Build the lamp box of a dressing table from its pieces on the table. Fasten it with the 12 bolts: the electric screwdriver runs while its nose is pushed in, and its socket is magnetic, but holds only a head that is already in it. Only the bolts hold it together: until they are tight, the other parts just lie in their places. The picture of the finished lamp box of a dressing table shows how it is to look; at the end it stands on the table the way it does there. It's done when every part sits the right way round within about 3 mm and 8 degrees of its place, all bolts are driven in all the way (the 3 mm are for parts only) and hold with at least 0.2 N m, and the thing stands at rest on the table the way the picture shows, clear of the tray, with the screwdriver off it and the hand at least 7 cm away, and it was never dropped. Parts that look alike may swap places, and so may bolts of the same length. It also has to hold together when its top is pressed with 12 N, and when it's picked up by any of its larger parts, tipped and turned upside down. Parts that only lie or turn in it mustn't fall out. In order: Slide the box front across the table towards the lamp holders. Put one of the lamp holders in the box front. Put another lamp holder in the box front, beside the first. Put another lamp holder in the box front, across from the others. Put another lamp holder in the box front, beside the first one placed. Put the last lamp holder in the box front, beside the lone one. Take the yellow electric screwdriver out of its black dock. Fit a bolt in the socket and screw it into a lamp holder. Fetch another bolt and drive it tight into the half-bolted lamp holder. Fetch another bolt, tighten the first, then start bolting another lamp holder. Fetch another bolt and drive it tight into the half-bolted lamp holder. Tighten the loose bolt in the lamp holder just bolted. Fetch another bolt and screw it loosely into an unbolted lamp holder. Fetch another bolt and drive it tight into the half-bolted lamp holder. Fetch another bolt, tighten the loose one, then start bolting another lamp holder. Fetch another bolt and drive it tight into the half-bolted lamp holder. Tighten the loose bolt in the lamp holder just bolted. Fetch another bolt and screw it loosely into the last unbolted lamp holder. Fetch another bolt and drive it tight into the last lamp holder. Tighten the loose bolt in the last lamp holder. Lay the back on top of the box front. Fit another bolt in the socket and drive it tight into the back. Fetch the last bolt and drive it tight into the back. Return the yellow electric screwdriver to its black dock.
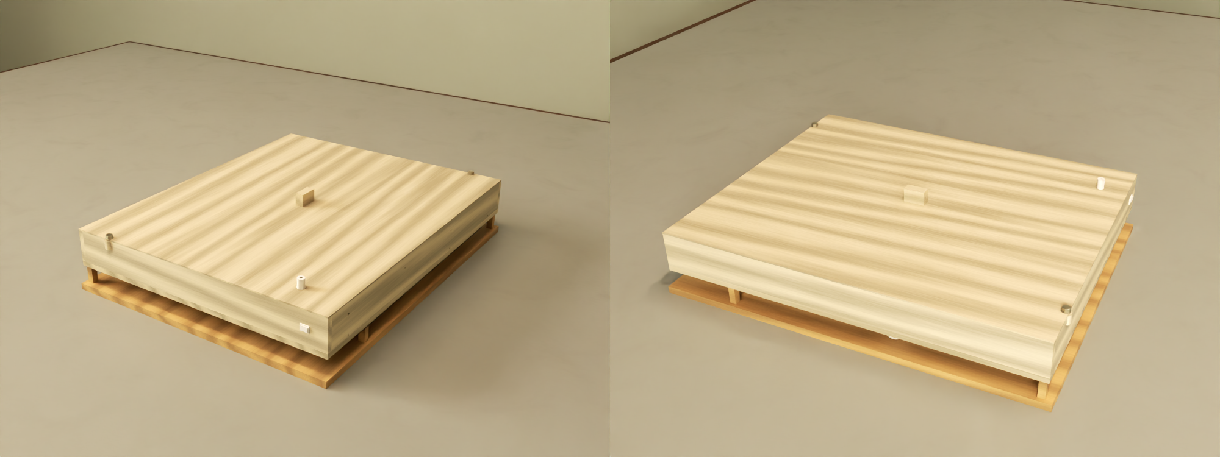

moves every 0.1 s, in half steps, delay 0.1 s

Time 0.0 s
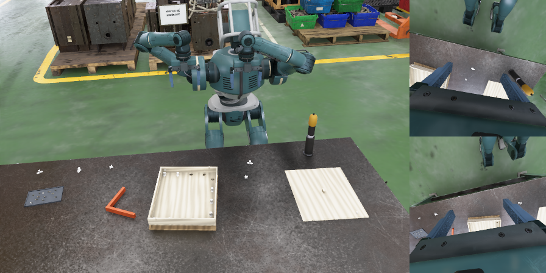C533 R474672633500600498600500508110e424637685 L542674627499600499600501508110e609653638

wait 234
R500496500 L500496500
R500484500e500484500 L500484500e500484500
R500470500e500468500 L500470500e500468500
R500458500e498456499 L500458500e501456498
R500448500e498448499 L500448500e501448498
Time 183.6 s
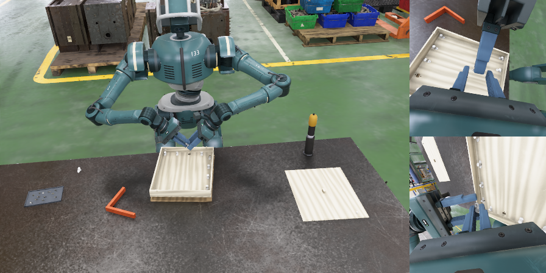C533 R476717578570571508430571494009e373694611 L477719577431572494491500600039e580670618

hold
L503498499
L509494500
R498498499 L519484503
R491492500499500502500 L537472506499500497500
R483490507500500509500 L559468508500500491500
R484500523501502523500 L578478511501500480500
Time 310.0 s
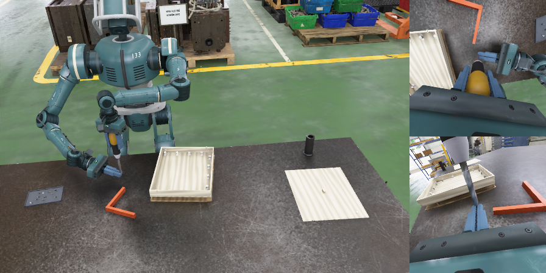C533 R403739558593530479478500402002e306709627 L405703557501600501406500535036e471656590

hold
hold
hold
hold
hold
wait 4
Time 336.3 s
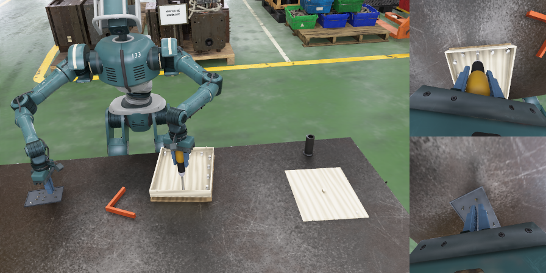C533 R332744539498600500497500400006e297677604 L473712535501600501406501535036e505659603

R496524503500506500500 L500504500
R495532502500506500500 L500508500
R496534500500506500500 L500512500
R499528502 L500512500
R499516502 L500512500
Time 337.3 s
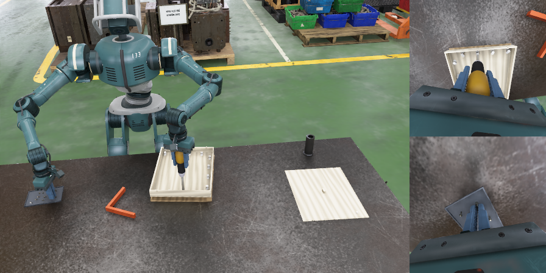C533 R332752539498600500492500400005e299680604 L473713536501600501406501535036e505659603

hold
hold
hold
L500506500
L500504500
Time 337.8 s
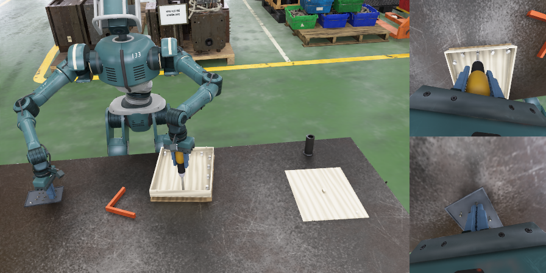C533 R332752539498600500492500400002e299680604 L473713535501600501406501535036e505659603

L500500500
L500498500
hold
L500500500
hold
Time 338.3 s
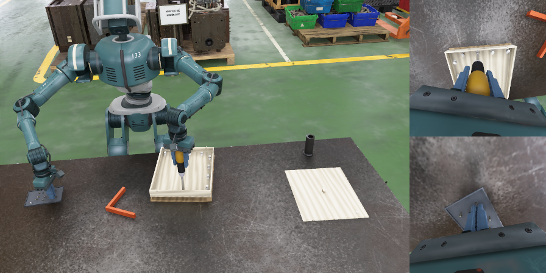C533 R332752539498600500492500400002e299680604 L473712535501600501406501535036e505659603

hold
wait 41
R500496500
R499474502 L500500500500498500500
R499454502 L500500500500496500500
R499462502 L500500500500494500500
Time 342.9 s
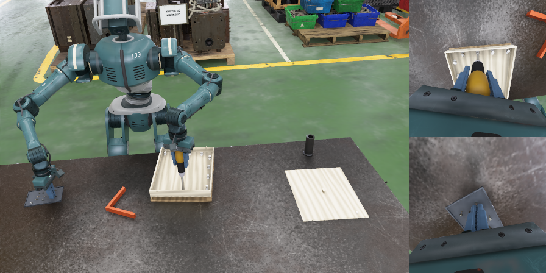C533 R332750539498600500492500400002e298679605 L473712535501600501406501535036e505659603

R502484501 L500498500500494500500
L500496500500496500500
L500492500
hold
hold
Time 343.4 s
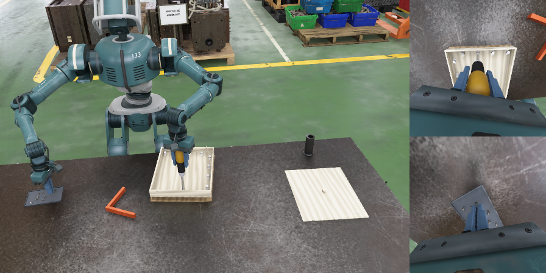C533 R332745539498600500492500400002e297677605 L473712536501600501405501531036e505659603

hold
hold
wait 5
L500496500
hold
hold
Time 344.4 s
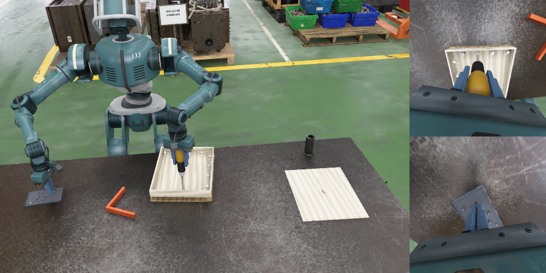C533 R332745539498600500492500400002e297677605 L473711535501600501405501531036e505659603

hold
R510498503500500496500 L500492500
R521498507498502487500 L500482500
R543498513494504477500 L498460499
R566496521492504464500 L496440500
R582494524490504454500 L482436504
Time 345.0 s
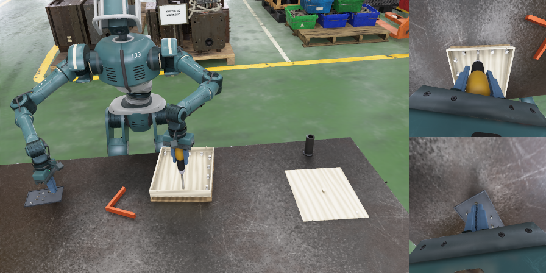C533 R337745541508600498490499400002e295678607 L473707535501600501405501531036e505657603

R585494526490504450500 L463446510
R586492525492504451500 L438464520
R584490521492504451500 L419484530
R584488521492504451500 L409496536500502500500
R584486525492504451500 L405500536
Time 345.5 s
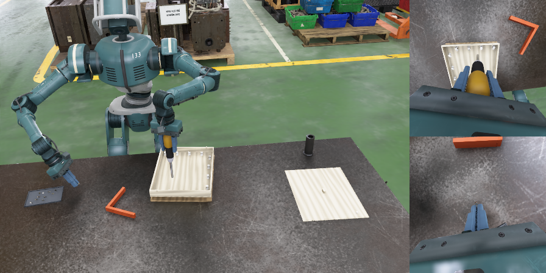C533 R359743548549586490486496401002e291684615 L460696539501600500405501531036e502652601

R585486528492504451500 L400500536500502500500
R584486530492504451500 L398500535
R583484527492502451500 L398498535502502501500
R580482524492502451500e525558526 L399496533502504501500
R575486521493502456500 L400496532
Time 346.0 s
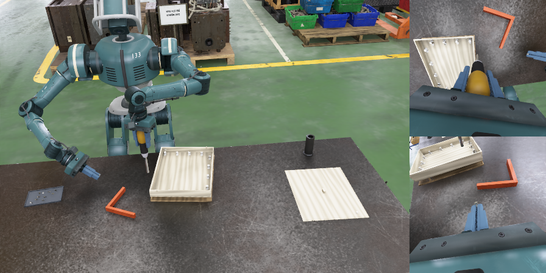C533 R382739555582555482481497402002e293695624 L433696549501600501406501533036e490653595

R570492518496502464500 L403498531
R561498509497502476500 L414500527499502502500
R552506500499500488500 L428504526
R539508495 L451508517
R525508495500500500500 L474510507500500500500
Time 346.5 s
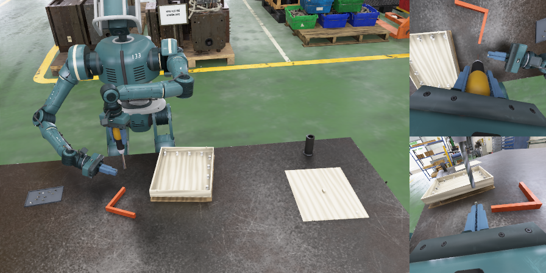C533 R399738559594529480479500402002e303708627 L409697557501600501406501535036e474654590

R513506498 L491506500
hold
hold
hold
hold
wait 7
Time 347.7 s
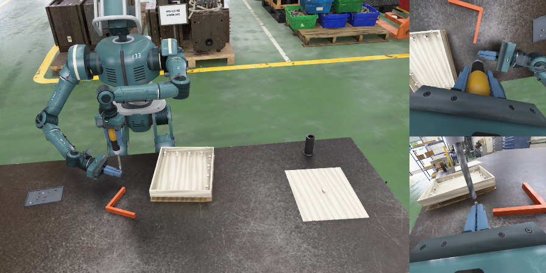C533 R403739558594529480479500402002e305709626 L405698557501600501406501535036e471654590

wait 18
L499500502
L497504501
L497508501
L498508499
L500508500
L500508500
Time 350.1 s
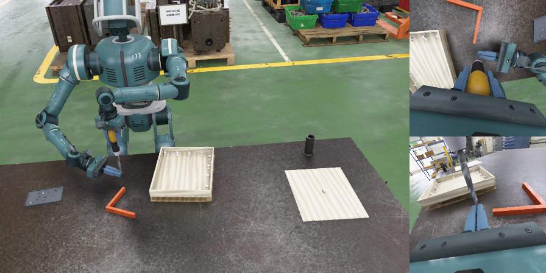C533 R403739558594529480479500402002e305709626 L405700557501600501406501535036e471655590

L500508500
L500508500
L502510501
hold
hold
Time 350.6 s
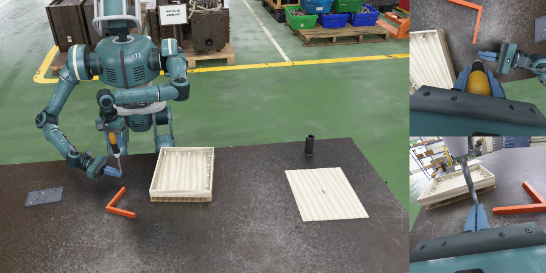C533 R403740558593529480479500402002e305709626 L405702557501600501406500535036e471656590

L500504500
L500506500
hold
hold
L502506501
hold
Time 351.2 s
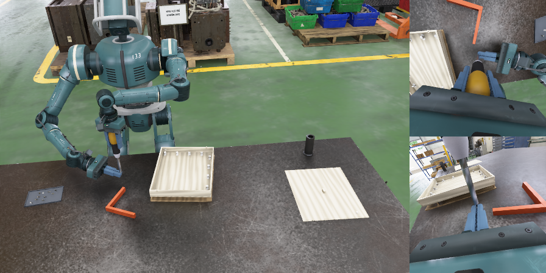C533 R403739558593529480479500402002e305709626 L405702557501600501406501535036e471656590

hold
L500506500
hold
hold
L501506503
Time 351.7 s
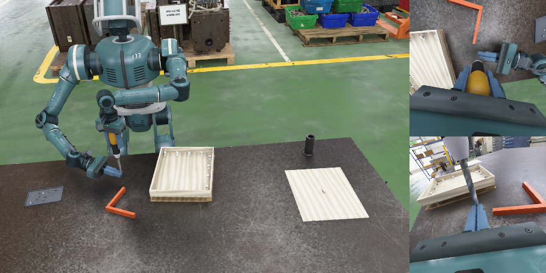C533 R403739558593529480479500402002e305709626 L405703557501600501406501535036e471657590

hold
hold
hold
Le500486500
Re501502503
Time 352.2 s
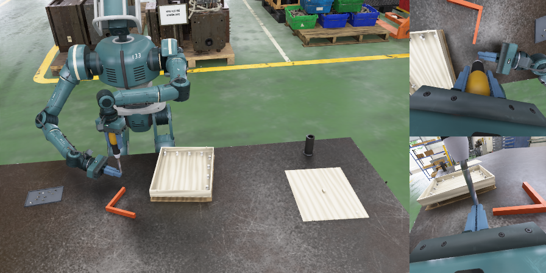C533 R403739558593529480479500402001e305709626 L405703557501600500406501535036e471657590

Le500496500
Re496508500
L500502500e500496500
R501498503
hold
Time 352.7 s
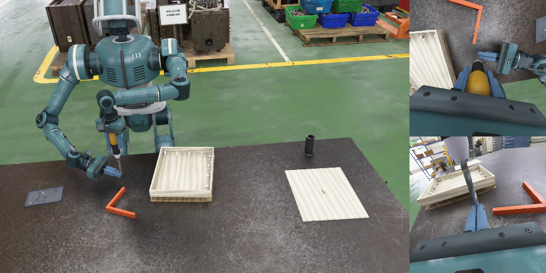C533 R403740558593529480479500402001e306709626 L405703557501600501406501535036e471655590

hold
hold
hold
hold
hold
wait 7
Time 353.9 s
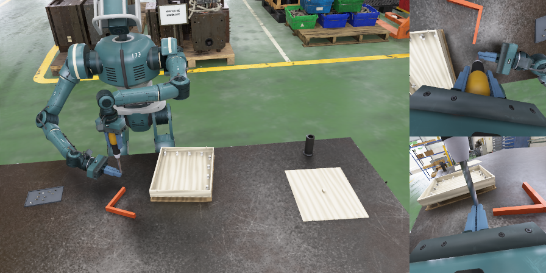C533 R403739558593529480479500402001e306709626 L405703557501600501406501535036e471655590

hold
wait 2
R500498500499500497514
R500498500499500497509
L502502501
hold
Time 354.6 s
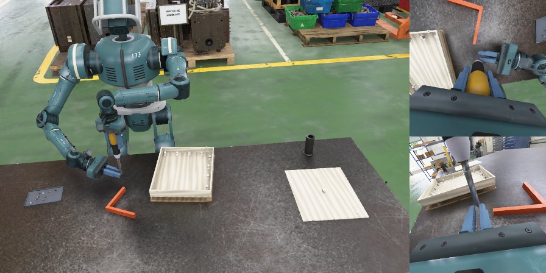C533 R403739558594529480479500402010e306709626 L405703557501600500406501535036e471655590

hold
hold
L499496502
L498494499
L498492499
R497500501 L501484498
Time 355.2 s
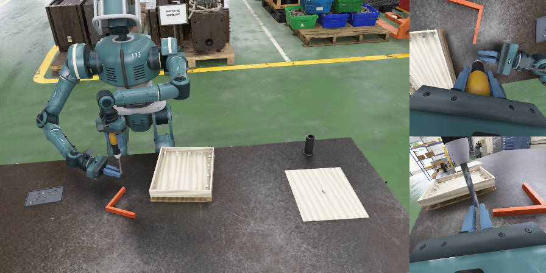C533 R403739558594528480479500402010e306709626 L405703557501600501406501535036e471655590

R493500501 L505476498
R476494503505502503500 L525474491
R454490506512504504503 L548478482
R435494500529508508500 L573486472
R426500491551516515495 L593494469
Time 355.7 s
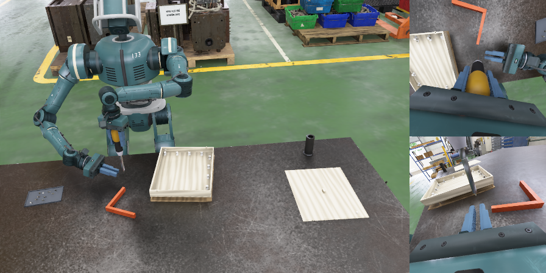C533 R397738558593530479477503403013e302706628 L410698555501600501406501535036e475652590

R423506483566526521500 L601498467
R423512483574534523500 L599500466
R422512482576542523500 L595500464
R423512483575548525500 L595500461
R424510481572552526500 L596498462
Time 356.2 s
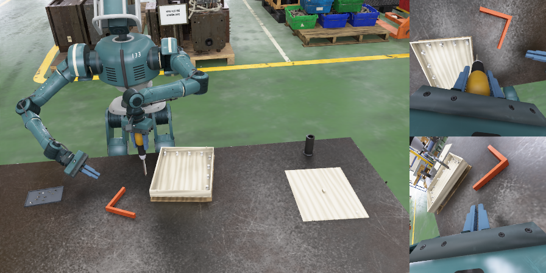C533 R377739554580558483449549429005e289688621 L436698546501600501406500535036e492652595

R423510478567556528500 L597496465
R424508477561562530500 L597496465
R425508479557566529500 L597496465
R424508481550570530500 L584504469
R423510483546572533500 L567512474
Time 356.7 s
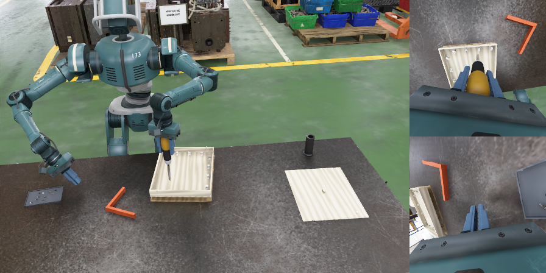C533 R357742548553584490415553501005e287676615 L463698536501600501406500535036e501652600

R423508483541574535500 L542522484
R422506480534576534500 L520526492
R423504483527578534500 L507520499
R424502485520576535500 L502508501
R440502489514560530500
